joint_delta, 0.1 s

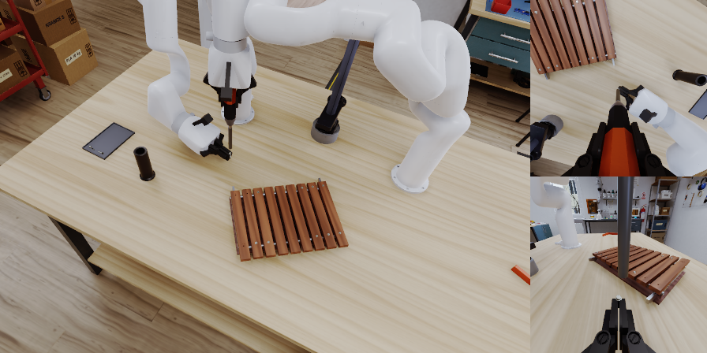R joints -57 18 26 155 60 74 -168, 321 -241 79, 10 97 -22, 99 -10 -1, 2. L joints 39 32 38 65 -18 88 -83, 330 -214 315, -1 -2 -100, 41 -91 1, 30. Camera 958 134 887, -59 -21 -78, -42 90 8

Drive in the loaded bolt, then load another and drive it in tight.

R500500500500500500500498 L505504500509498489506470
